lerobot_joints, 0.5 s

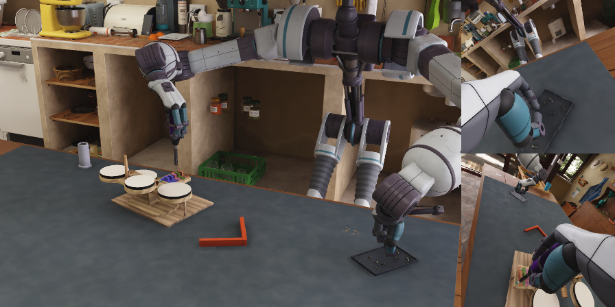R joints 51 71 -11 111 97 -75 -32, 618 -409 976, 0 1 -100, 55 83 1, 25, tips 22 35 153, 34 81 155, 9 81 154. L joints 108 39 -98 65 116 -100 -130, 731 305 789, -4 2 -100, 91 41 -3, 0, tips 24 -45 133, 27 -72 136, 9 -54 93. Torso joints 416. Base. Camera 2017 472 1547, -84 -41 -37, -44 90 0
{"right_j1.pos": 50.6, "right_j2.pos": 70.7, "right_j3.pos": -11.1, "right_j4.pos": 110.6, "right_j5.pos": 96.7, "right_j6.pos": -75.1, "right_j7.pos": -31.8, "right_grip.pos": 21, "right_thumb_x.pos": 22.0, "right_thumb_y.pos": 35.1, "right_thumb_z.pos": 153.2, "right_index_x.pos": 33.7, "right_index_y.pos": 80.6, "right_index_z.pos": 154.5, "right_middle_x.pos": 9.1, "right_middle_y.pos": 81.0, "right_middle_z.pos": 154.3, "left_j1.pos": 107.7, "left_j2.pos": 39.2, "left_j3.pos": -97.6, "left_j4.pos": 65.2, "left_j5.pos": 116.4, "left_j6.pos": -99.8, "left_j7.pos": -130.3, "left_grip.pos": 0, "left_thumb_x.pos": 24.2, "left_thumb_y.pos": -44.7, "left_thumb_z.pos": 133.0, "left_index_x.pos": 26.9, "left_index_y.pos": -71.8, "left_index_z.pos": 135.5, "left_middle_x.pos": 9.0, "left_middle_y.pos": -53.9, "left_middle_z.pos": 92.8, "t1.pos": 416.3, "forward.pos": 0.0, "left.pos": 0.0, "turn_left.pos": 0.0}

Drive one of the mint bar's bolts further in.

{"right_j1.pos": 40.8, "right_j2.pos": 78.1, "right_j3.pos": -6.8, "right_j4.pos": 120.1, "right_j5.pos": 80.4, "right_j6.pos": -62.8, "right_j7.pos": 4.0, "right_grip.pos": 9, "right_thumb_x.pos": 23.3, "right_thumb_y.pos": 56.3, "right_thumb_z.pos": 147.1, "right_index_x.pos": 31.3, "right_index_y.pos": 69.9, "right_index_z.pos": 151.4, "right_middle_x.pos": 8.7, "right_middle_y.pos": 69.2, "right_middle_z.pos": 149.6, "left_j1.pos": 107.7, "left_j2.pos": 39.2, "left_j3.pos": -97.6, "left_j4.pos": 65.2, "left_j5.pos": 116.4, "left_j6.pos": -99.8, "left_j7.pos": -130.3, "left_grip.pos": 0, "left_thumb_x.pos": 24.3, "left_thumb_y.pos": -44.8, "left_thumb_z.pos": 133.0, "left_index_x.pos": 26.9, "left_index_y.pos": -71.8, "left_index_z.pos": 135.5, "left_middle_x.pos": 8.9, "left_middle_y.pos": -54.6, "left_middle_z.pos": 92.2, "t1.pos": 416.4, "forward.pos": -0.1, "left.pos": -0.1, "turn_left.pos": 0.0}
